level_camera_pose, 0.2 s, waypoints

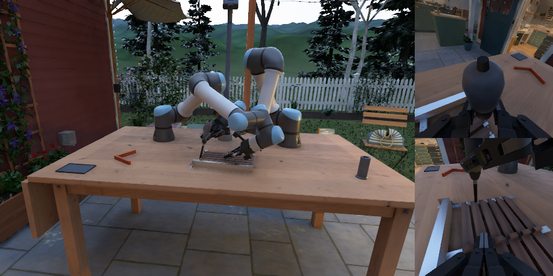R 110 423 1117, -74 53 41, 48 -1 88, 0. L -2 332 1164, -68 46 -57, -70 -18 69, 29. Camera 470, 0 28 96, 100 -1 0
R528606529426553541548499588000 L500583541432546443430482569029

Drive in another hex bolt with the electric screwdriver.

R527607530426553541548499588000 L499583541433548443429484569000
